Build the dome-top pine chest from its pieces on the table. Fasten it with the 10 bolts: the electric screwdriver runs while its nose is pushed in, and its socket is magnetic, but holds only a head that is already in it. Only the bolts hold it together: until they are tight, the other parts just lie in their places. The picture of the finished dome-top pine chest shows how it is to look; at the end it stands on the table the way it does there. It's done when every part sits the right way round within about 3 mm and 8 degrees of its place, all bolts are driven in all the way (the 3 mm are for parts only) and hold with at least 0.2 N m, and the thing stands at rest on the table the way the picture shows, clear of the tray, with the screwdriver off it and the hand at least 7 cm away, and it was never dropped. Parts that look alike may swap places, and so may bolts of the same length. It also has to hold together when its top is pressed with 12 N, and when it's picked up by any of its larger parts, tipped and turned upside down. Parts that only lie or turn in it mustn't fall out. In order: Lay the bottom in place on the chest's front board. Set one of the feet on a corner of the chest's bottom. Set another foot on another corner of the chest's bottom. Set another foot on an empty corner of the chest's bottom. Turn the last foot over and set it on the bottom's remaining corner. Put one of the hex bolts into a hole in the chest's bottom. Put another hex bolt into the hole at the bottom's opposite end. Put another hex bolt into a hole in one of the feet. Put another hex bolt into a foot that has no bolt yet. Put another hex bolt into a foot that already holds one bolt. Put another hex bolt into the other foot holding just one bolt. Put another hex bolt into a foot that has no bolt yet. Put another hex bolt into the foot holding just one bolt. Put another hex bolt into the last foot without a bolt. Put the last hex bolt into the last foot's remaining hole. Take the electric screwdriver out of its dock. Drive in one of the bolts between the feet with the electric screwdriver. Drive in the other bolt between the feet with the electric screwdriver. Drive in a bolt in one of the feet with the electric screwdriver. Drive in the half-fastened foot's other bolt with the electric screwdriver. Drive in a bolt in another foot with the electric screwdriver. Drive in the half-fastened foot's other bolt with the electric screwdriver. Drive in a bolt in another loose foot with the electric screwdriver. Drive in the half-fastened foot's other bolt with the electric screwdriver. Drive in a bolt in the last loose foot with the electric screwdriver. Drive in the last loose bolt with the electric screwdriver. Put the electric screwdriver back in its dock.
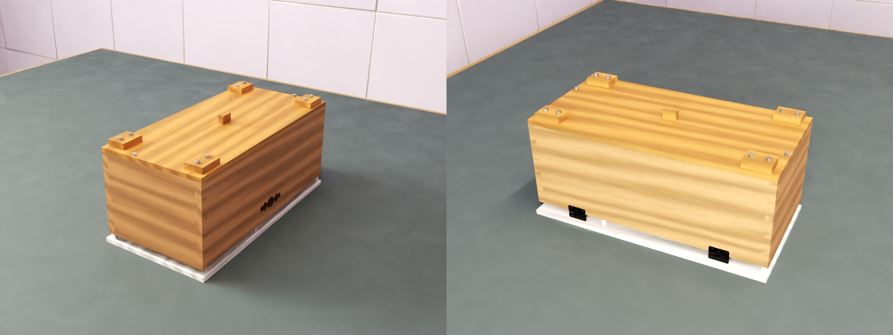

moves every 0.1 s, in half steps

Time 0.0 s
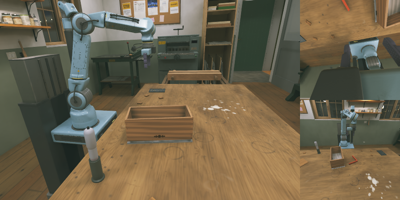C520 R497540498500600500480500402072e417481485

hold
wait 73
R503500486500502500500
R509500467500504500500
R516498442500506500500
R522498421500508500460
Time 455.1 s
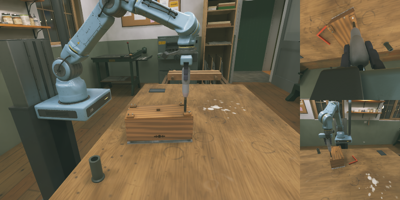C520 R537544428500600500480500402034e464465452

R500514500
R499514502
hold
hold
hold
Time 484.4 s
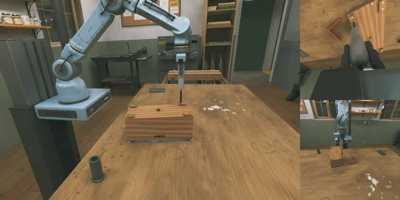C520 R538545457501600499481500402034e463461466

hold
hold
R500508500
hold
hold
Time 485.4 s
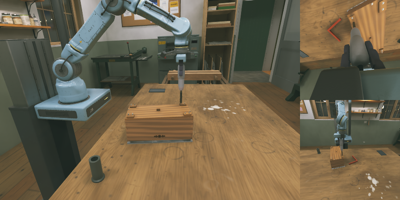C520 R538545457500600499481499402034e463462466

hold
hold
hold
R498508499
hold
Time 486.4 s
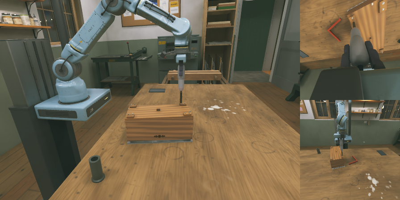C520 R538546457500600499481499402034e463462466

hold
R498508499
hold
R500508500
hold
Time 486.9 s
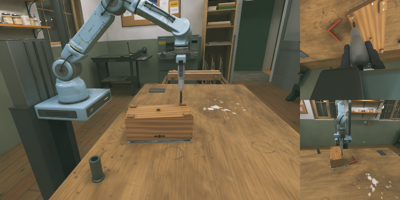C520 R538546457500600499481499402034e463462466

hold
hold
R498508499
hold
hold
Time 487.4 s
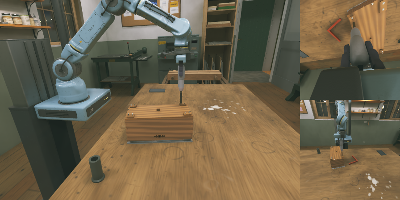C520 R538546457501600499481500402034e463462466

R500508500
hold
hold
hold
R497508501
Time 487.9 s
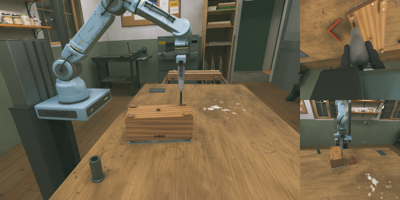C520 R538546457500600499481499402034e463462466

hold
R500508500
hold
hold
R498508499
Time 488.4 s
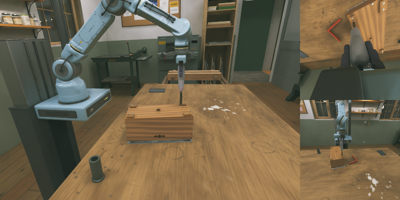C520 R538546457500600499481499402034e463462466

hold
hold
hold
R500510500
hold
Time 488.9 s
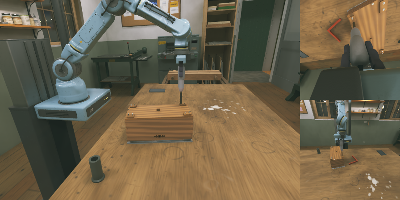C520 R538546457501600499480499402034e463462466

hold
hold
hold
hold
hold
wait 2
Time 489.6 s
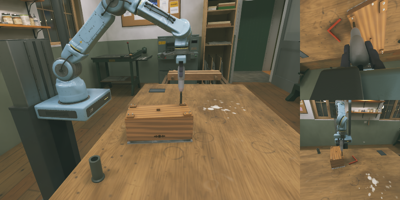C520 R538547457500600499481499402034e464462466

hold
hold
hold
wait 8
R497494501
R497474503
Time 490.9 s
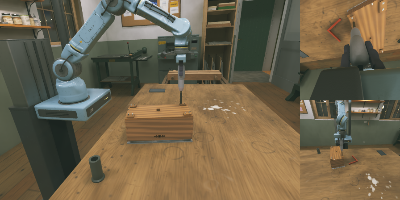C520 R538546457500600499481499402034e463462466

R471468503
R435466498
R407476499
R399486498
R396492500
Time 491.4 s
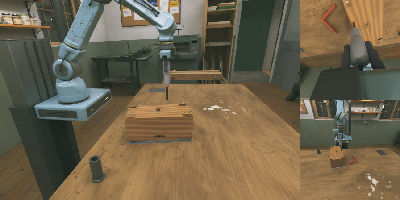C520 R520540457500600500480500402034e448449466

R394492499
R396490500
R394488499
R397488502
R407488505
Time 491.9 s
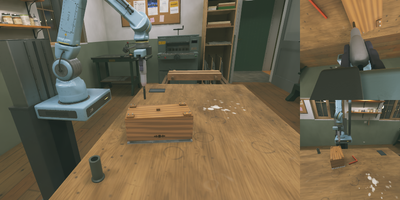C520 R489537457500600500480500402034e426438467

R427492504
R453500502
R476506502
hold
hold
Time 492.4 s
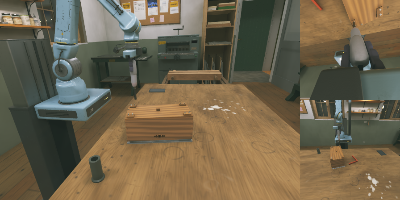C520 R479537458500600500480500402034e416435468

hold
hold
hold
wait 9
R494506500
R485518499
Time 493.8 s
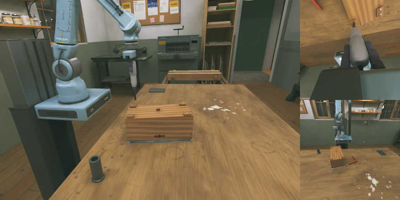C520 R478539458500600500481500402034e417435468

R487522500
R496522501
R500518500
R500514500
R500512500
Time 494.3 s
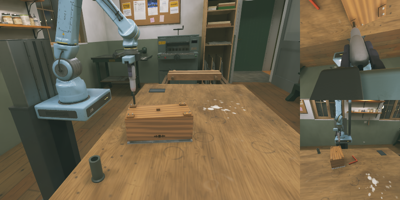C520 R477544458500600500480500402034e420436467

R500512500
hold
hold
hold
hold
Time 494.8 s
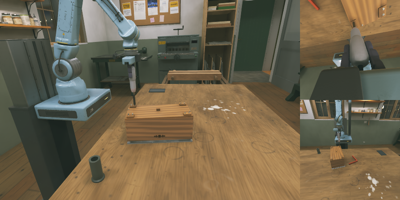C520 R477545458500600499481500402034e420436467

hold
hold
hold
hold
hold
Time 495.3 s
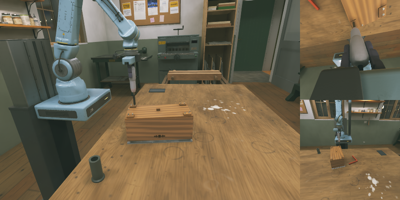C520 R477545458500600499481500402034e420436467

hold
hold
R500506500
hold
hold
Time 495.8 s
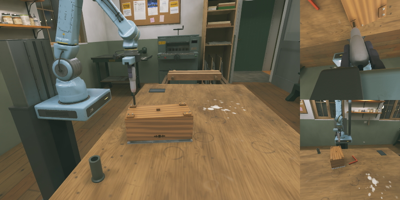C520 R477545458500600500481500402034e421436467

hold
R500506500
hold
hold
R499506502
